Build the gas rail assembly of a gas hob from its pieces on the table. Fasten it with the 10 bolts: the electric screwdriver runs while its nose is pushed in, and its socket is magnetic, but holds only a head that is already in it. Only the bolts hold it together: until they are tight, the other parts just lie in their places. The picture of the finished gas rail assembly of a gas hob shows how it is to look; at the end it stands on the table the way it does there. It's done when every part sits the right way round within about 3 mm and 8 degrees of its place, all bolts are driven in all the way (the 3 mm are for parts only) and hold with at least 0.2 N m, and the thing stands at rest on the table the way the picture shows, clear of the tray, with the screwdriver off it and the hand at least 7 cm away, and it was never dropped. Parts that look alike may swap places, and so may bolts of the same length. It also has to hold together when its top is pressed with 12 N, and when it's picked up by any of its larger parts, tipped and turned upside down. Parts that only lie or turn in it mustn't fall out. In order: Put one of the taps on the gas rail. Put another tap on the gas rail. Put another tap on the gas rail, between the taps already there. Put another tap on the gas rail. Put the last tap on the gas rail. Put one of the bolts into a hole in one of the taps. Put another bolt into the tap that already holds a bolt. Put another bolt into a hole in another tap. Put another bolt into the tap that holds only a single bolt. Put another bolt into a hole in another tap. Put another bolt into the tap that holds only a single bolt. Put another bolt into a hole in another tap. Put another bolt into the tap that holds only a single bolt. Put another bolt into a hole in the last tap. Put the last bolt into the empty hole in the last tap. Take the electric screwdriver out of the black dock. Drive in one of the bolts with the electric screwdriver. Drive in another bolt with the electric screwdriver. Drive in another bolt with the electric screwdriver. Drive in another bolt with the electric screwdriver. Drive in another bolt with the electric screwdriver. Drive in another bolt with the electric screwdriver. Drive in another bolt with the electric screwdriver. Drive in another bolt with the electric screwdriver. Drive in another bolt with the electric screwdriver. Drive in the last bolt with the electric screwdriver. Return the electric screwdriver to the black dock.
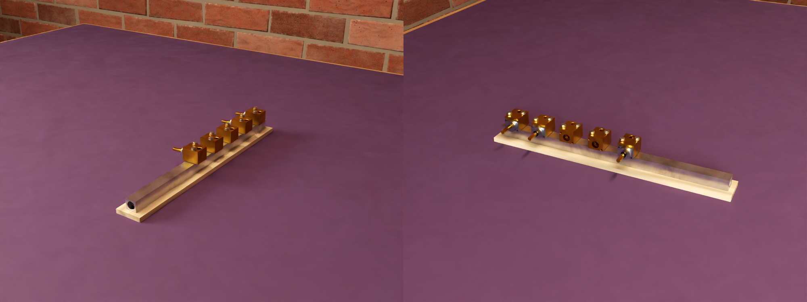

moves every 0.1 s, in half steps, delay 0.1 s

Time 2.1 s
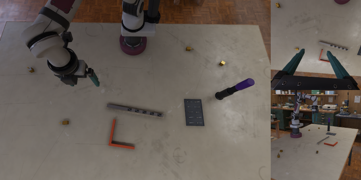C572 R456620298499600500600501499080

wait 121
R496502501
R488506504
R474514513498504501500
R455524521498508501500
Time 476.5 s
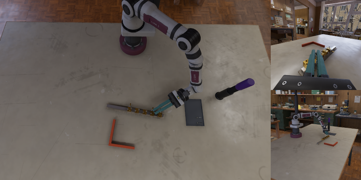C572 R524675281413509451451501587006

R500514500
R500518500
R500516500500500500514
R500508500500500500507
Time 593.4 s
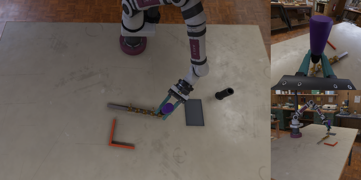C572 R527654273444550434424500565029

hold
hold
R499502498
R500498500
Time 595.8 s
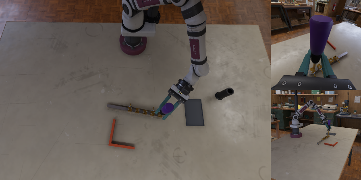C572 R527654273444550434424500565029

R499506498
hold
hold
hold
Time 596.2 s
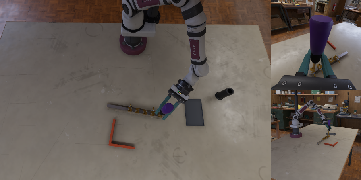C572 R527655273444550434424500565029

R500506500
hold
hold
hold
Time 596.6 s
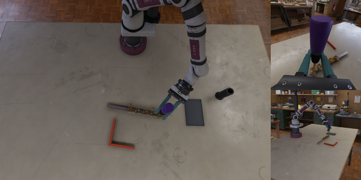C572 R527655273444550434424500565029

hold
hold
hold
R497506500
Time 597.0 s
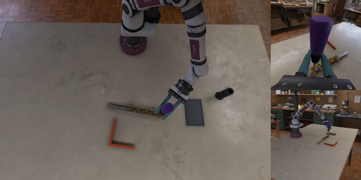C572 R527655273444550434424500565029

hold
hold
hold
hold
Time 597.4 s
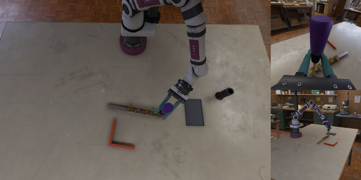C572 R527655273444550434424500565029

R500506500
hold
hold
R499504498
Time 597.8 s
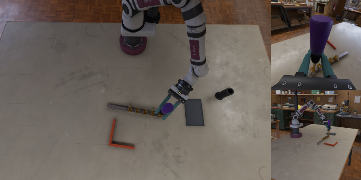C572 R527655273444550434424500565029

hold
hold
hold
hold
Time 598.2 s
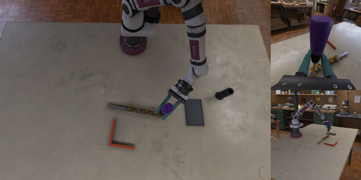C572 R527655273444550434424500565029

hold
hold
R499506498
hold
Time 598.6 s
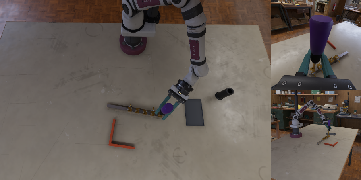C572 R527655273444550434424500565029

hold
R500504500
hold
hold
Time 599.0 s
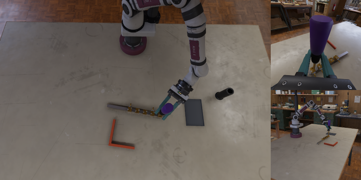C572 R527656273444550434424500565029

hold
R499506498
hold
hold
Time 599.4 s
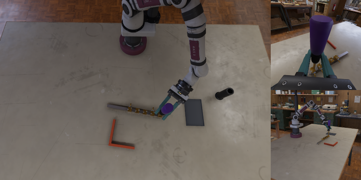C572 R527656273444550434424500565029

hold
hold
hold
hold
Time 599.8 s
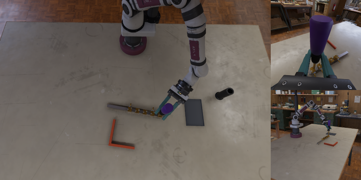C572 R527656273444550434424500565029

hold
R500506500
hold
hold
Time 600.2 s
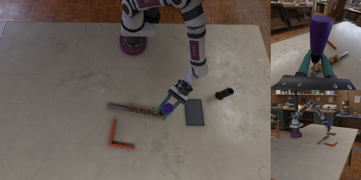C572 R527656273444550434424500565029

hold
hold
hold
hold
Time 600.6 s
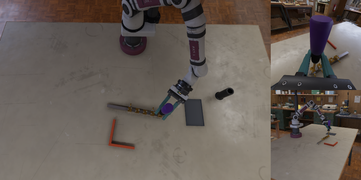C572 R527656273445550433423500564029

hold
hold
hold
hold
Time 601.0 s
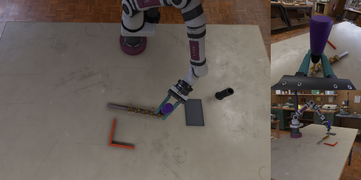C572 R527656273444550434424500565029

hold
hold
hold
hold
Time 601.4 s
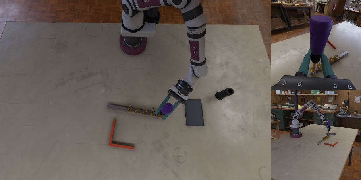C572 R527656273444550434424500565029

hold
hold
hold
R497500500499500498500
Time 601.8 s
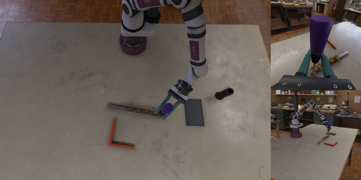C572 R527656273444550434424500565029

R494496502498500494500
R485496504496502485500
R475500504496502475500
R468504505496500470500
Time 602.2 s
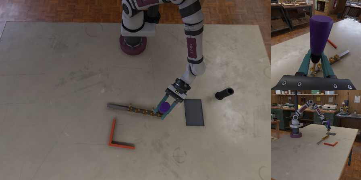C572 R525656273448553433424508565029

R465506505495502468500
R467508506495502471500
R469508507494502474500
R478504505496502483500
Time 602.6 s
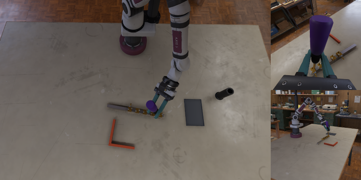C572 R518658275464562430429530563029

R490500503499502493500
R498494501
R502488499501500504500
R507480497503500513500
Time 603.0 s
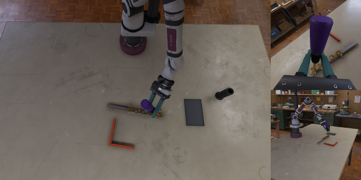C572 R516658275466563430431534564029

R513472497505500529500
R517474499507500543500
R520482499509500549500
R516488500507500541500
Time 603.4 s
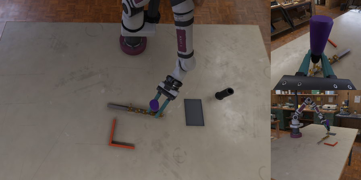C572 R519652275452556433425513565029

R504494502503500523500
hold
R497500500
hold
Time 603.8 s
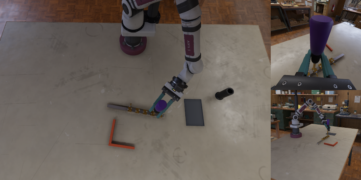C572 R520651275444550434424500565029

R500498500
hold
hold
hold
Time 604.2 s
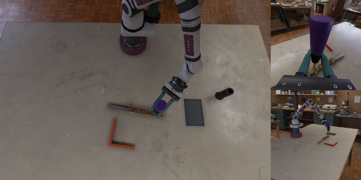C572 R520651275444550434424500565029

hold
hold
hold
hold
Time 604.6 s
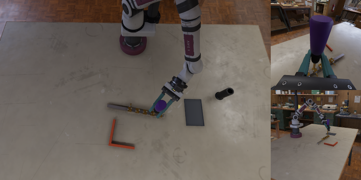C572 R520651275444550434424501565029

hold
hold
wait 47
R505500506
R512502511
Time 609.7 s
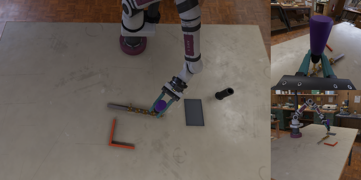C572 R520651275444550434424501565029

R510502510
R505504506
hold
hold
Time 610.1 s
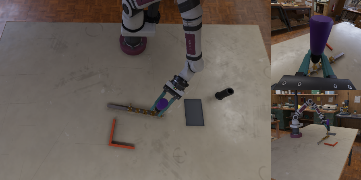C572 R522652276444550434424501565029

R500500500
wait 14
R500500500
R500502500
R500504500
R500504500
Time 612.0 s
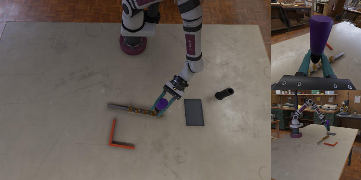C572 R522653276444550434424501565029

R500504500
R500506500
R499510498
hold
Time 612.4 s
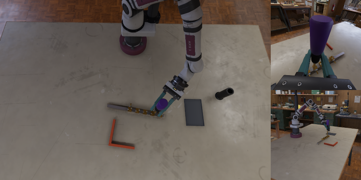C572 R522653276444550434424501565029

R497506500
R497506500
hold
hold
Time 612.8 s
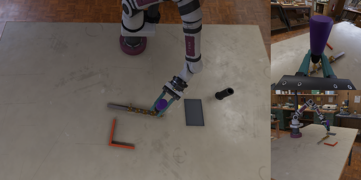C572 R521654276444550434424500565029

hold
hold
R497506500
hold
